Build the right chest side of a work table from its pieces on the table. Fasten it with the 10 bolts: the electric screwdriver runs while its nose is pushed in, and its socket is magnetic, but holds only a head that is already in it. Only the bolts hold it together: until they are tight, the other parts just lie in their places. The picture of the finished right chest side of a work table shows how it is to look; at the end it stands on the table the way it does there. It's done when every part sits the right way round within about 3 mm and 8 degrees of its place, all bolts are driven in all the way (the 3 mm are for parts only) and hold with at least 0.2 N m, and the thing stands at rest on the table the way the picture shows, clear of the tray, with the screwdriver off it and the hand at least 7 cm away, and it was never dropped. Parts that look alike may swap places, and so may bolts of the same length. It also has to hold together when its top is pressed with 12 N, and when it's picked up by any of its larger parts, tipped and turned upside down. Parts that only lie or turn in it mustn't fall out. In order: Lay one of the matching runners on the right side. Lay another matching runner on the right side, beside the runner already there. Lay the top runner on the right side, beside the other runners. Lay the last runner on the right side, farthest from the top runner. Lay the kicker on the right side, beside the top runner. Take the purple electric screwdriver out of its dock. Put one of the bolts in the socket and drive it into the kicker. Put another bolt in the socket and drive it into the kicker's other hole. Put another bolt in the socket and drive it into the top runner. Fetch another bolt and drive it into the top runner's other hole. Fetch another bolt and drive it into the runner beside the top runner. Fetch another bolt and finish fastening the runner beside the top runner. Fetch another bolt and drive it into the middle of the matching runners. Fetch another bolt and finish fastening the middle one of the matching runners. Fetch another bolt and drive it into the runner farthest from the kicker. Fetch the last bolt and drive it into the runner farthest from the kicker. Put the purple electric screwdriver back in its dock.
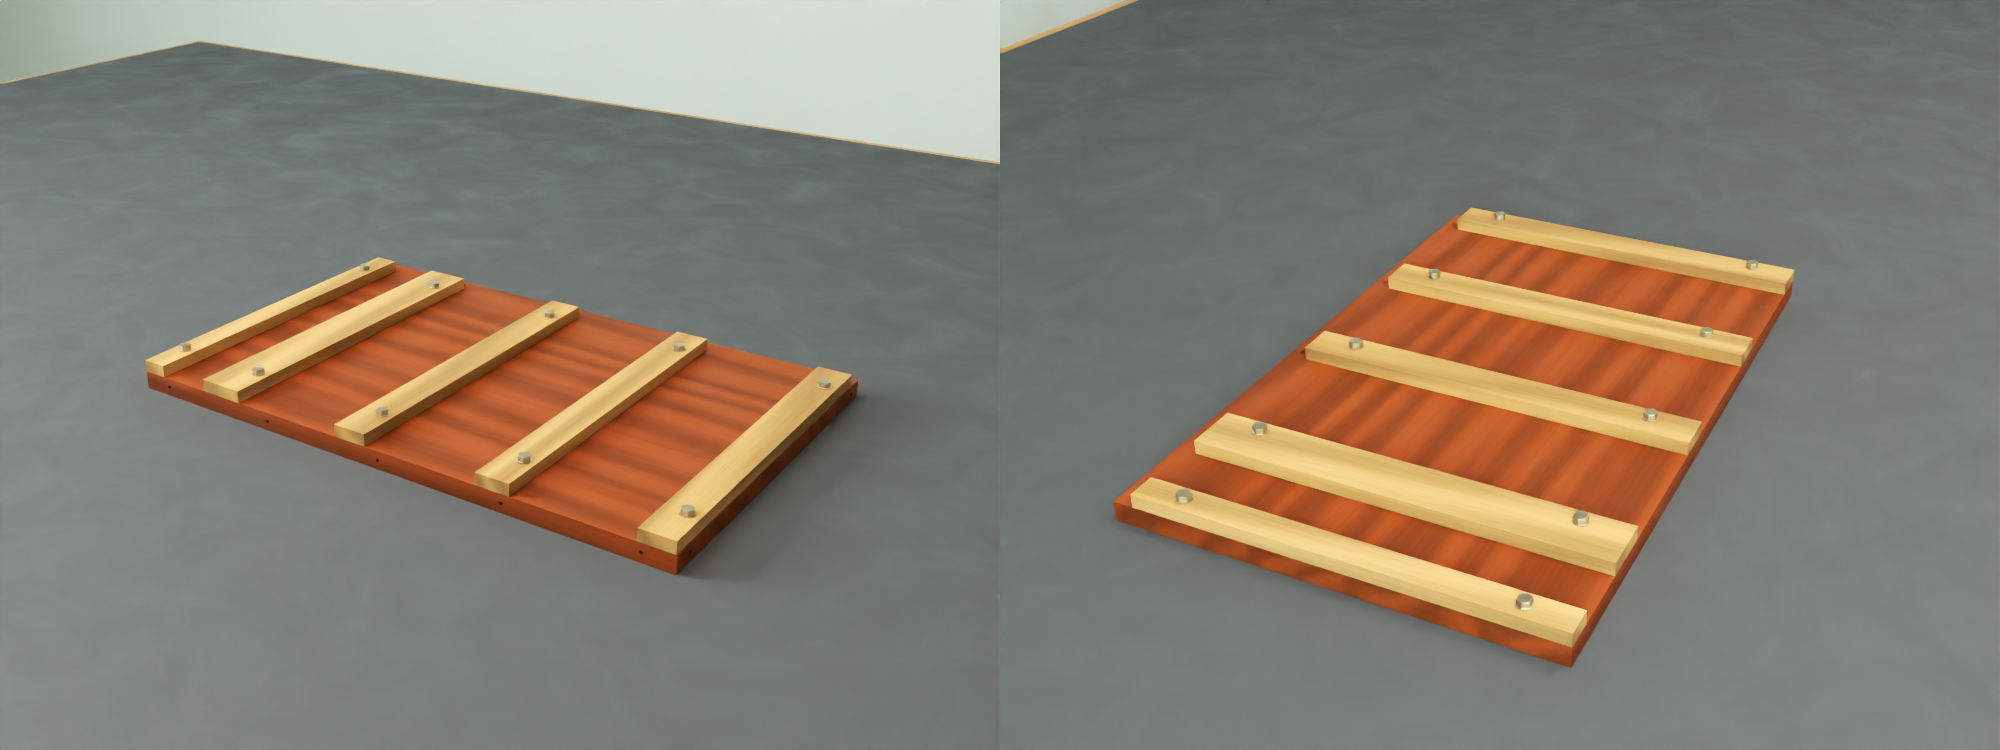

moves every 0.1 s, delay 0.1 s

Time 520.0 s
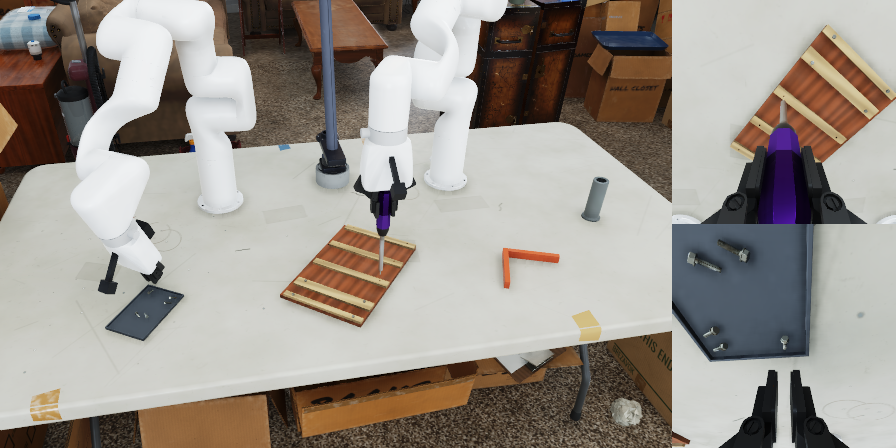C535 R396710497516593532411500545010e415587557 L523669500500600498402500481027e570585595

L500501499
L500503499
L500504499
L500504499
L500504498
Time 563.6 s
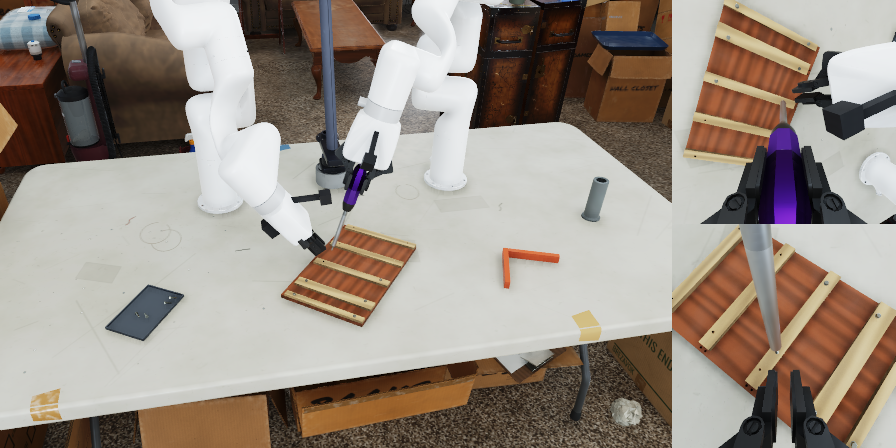C535 R485698508557582511514504401012e425581576 L507663515472596493404473508027e574580612

R451494486511513514495 L466506506506485485500
R448499483510514515500 L472507505504487487500
R445502482510514516500 L478507503502490490500
R447506483510515516500 L485507502501493493500
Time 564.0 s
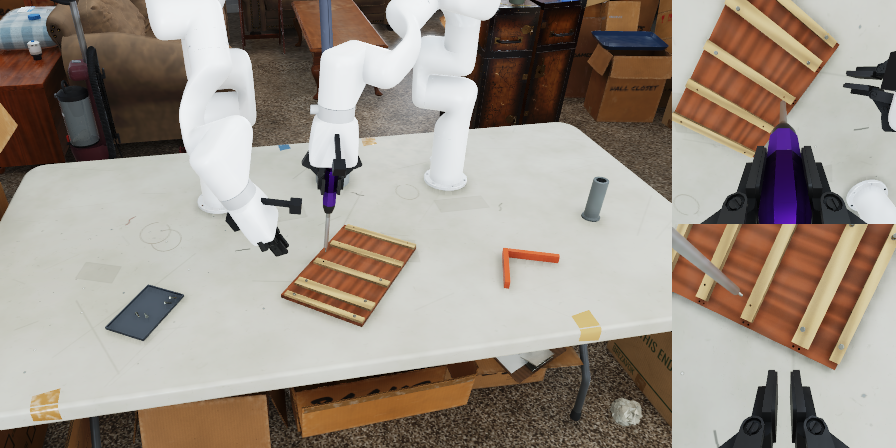C535 R464696502542590514492518402007e421580579 L494666518495600497401494486027e568584599

R448507482508515516500 L493506500
R448507482507515517500 L496506500500499499500
R448506482507516517500 L498503500
R449506482506516517500
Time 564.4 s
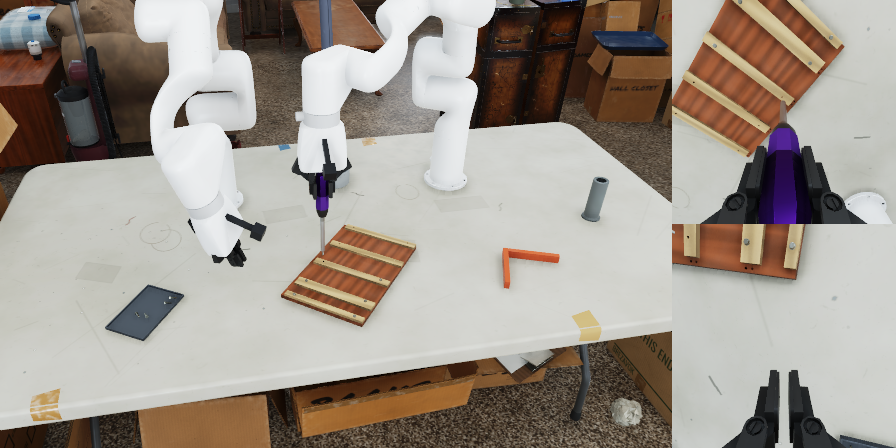C535 R442699495524596517465525410007e420581574 L491669518500600497402499481027e564586595

R447506482505515516500
R447506481503515516500 L500499499
R447507482503516517500
R448509481502516518500
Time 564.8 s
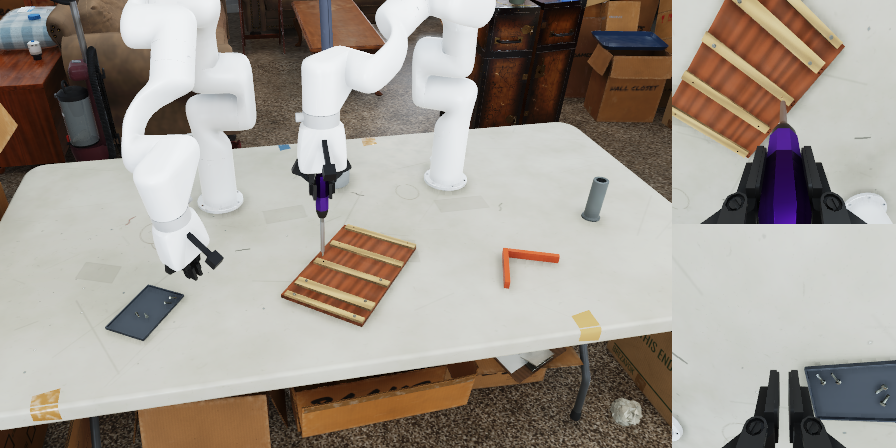C535 R416702486502598521436518425007e418585563 L491669518500600497402499481027e564586595

R452510481501515516500
R458511484500513514500
R466511488500510512500
R478512492500507509500
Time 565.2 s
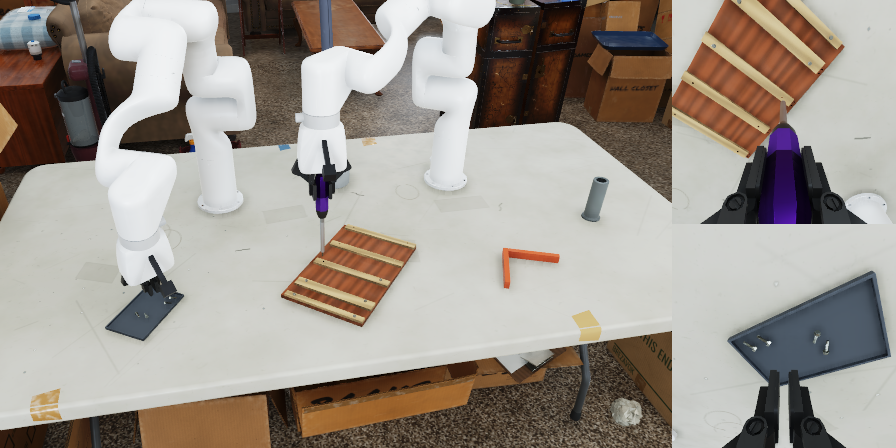C535 R397706480487596524421504439007e418589554 L491669518499600497402499482027e564586595

R489511495
R496509497499501502500
R499507499
R501504501
